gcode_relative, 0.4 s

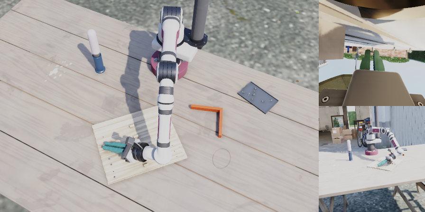R 488 -23 31, 10 -92 -38, 99 11 0, 6. Camera 862 392 1091, -49 -25 -83, -46 89 0

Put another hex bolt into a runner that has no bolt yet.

G91 G1 X-0.4 Y0.8 Z-2.5 A-0.4 B-0.2 C0.0 S0.0
